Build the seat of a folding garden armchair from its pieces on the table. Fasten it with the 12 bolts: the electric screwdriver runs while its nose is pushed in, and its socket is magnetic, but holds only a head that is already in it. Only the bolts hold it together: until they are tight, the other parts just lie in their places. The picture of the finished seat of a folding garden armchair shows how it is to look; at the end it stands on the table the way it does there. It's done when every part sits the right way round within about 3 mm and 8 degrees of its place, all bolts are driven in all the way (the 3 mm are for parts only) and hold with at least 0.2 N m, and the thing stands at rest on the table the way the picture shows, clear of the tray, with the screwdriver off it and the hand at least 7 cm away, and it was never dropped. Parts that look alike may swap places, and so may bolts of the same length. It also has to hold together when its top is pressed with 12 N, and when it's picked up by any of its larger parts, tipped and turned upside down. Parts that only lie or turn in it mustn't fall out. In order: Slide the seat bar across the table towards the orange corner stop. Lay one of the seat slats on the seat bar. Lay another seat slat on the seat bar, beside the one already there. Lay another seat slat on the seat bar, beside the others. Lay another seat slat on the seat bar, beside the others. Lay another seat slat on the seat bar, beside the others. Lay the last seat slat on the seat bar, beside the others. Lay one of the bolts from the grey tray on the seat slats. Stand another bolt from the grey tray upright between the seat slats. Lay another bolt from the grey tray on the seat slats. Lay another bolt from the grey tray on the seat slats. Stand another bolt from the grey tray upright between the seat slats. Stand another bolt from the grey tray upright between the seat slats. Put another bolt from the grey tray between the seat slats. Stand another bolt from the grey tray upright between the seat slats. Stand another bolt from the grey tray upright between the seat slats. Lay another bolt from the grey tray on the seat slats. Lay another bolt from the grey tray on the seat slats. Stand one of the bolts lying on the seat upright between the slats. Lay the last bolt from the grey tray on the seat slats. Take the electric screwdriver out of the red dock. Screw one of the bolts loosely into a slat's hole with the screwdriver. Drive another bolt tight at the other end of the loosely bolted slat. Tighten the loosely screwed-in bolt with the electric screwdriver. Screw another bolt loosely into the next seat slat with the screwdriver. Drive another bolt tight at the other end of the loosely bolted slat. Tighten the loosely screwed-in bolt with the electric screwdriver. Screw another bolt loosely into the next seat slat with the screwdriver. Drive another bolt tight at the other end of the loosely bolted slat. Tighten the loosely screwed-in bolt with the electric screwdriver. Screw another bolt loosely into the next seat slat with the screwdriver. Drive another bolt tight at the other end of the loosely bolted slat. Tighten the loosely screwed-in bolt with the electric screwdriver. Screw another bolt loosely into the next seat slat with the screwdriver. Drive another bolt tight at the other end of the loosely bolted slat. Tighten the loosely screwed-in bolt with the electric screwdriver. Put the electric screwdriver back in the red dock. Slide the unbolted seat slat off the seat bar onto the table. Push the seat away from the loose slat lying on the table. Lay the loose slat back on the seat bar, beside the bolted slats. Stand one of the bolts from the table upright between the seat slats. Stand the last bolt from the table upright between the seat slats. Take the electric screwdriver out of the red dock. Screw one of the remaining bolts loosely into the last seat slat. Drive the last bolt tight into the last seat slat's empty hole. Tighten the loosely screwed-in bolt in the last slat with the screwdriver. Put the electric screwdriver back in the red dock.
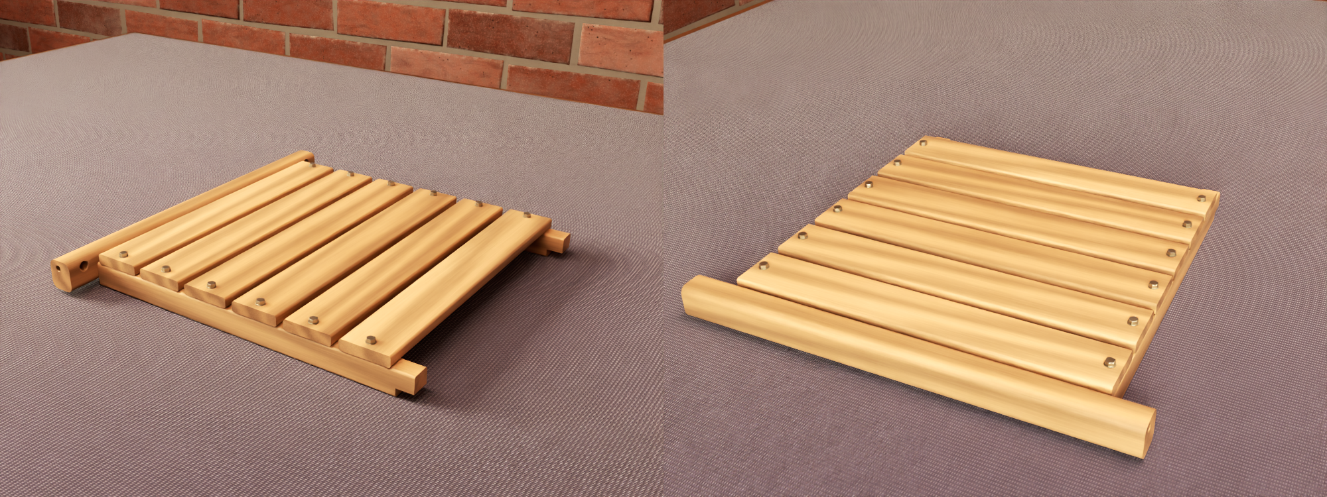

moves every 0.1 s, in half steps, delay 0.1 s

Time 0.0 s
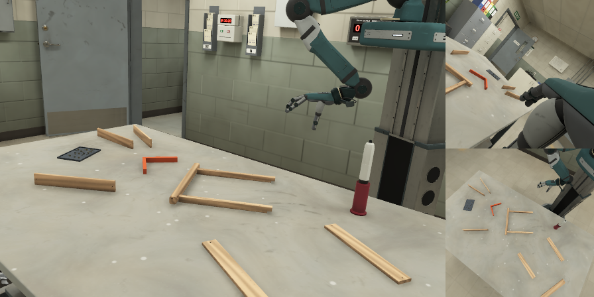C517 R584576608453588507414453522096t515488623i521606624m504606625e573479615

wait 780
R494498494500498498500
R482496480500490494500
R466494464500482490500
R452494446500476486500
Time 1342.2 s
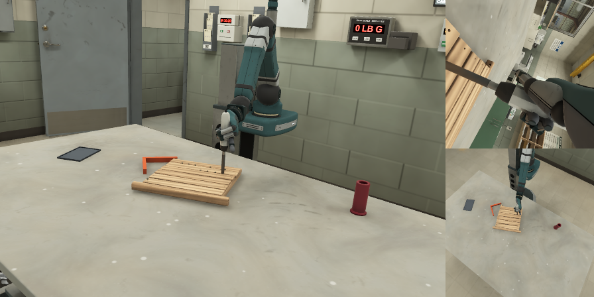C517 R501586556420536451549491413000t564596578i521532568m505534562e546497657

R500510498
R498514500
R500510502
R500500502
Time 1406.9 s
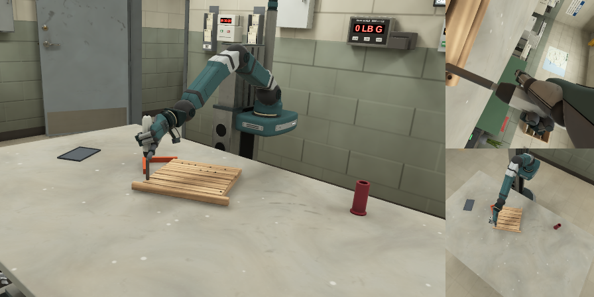C517 R440588536411536472526489404000t564596579i521532568m504534561e521525642

hold
hold
hold
hold
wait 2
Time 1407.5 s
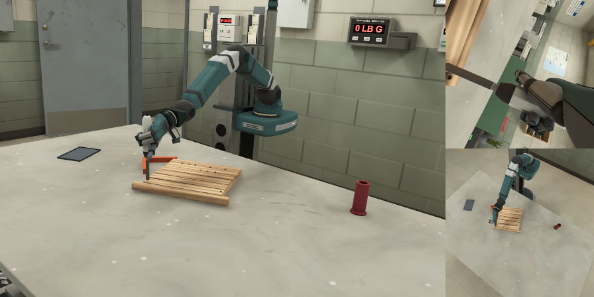C517 R440588536411536472526489404000t564596579i521532568m504534561e521525642

hold
hold
hold
hold
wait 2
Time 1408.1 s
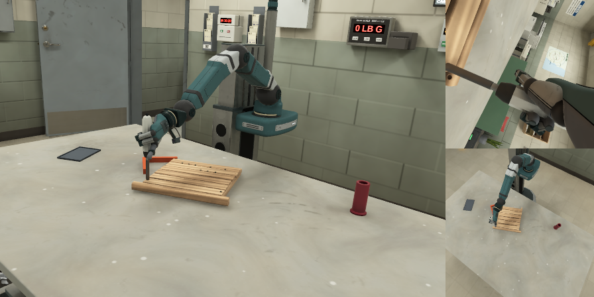C517 R440588536411536472526489404000t564596579i521532568m504534561e521525642

hold
hold
hold
hold
hold
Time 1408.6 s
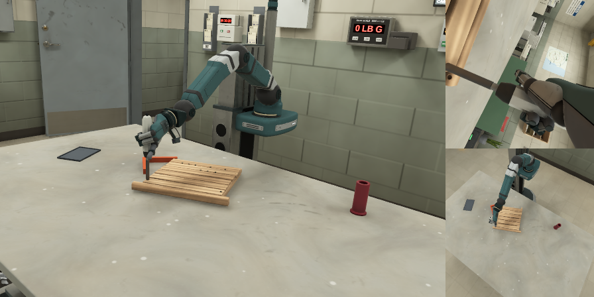C517 R440588536411536472526489404000t564596579i521532568m504534561e521525642

hold
R502508498502498502500
R508500488508496508500
R516492480516490514500
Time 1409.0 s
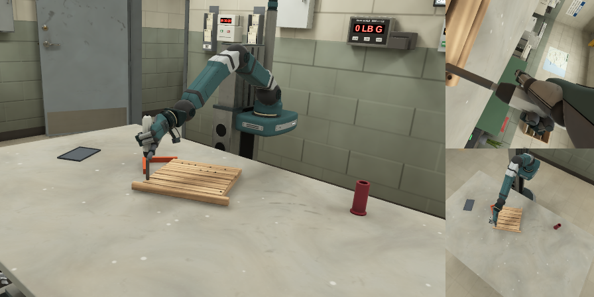C517 R440587535411535472527492404000t565596579i521532568m504534561e521525641

R522496472524488518500
R526502468528484520500
R528506464530484520500
R530508464530482518500
